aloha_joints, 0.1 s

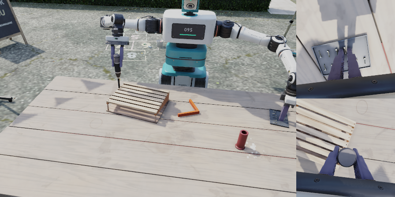R joints 105 94 -83 127 -88 91 -147, 380 -400 240, 34 1 -94, 1 -100 -1, 36. L joints 72 71 -86 66 -90 76 69, 453 570 15, 0 0 -100, 96 -29 0, 10. Torso joints 318. Base. Camera 1634 -20 875, -82 -13 -56, -15 99 0
[1.257, 1.234, -1.497, 1.159, -1.576, 1.327, 1.202, 0.08, 1.834, 1.639, -1.445, 2.221, -1.539, 1.593, -2.566, 0.28, 0.318, 0.000, 0.000, 0.000]

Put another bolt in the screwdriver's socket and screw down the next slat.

[1.253, 1.231, -1.498, 1.158, -1.576, 1.323, 1.212, 0.08, 1.826, 1.644, -1.455, 2.227, -1.551, 1.578, -2.566, 0.16, 0.318, 0.000, 0.000, 0.000]
